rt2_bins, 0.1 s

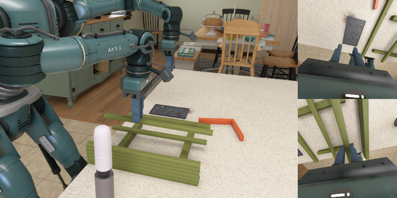R 463 -66 129, -1 0 -100, 2 -100 0, 17. L 459 306 171, 0 0 -100, 2 -100 0, 34. Base. Camera 698 -715 452, -28 89 -36, 95 31 2

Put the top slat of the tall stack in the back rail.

0 130 139 130 129 127 128 255 128 128 128 128 128 128 176 128 128 128
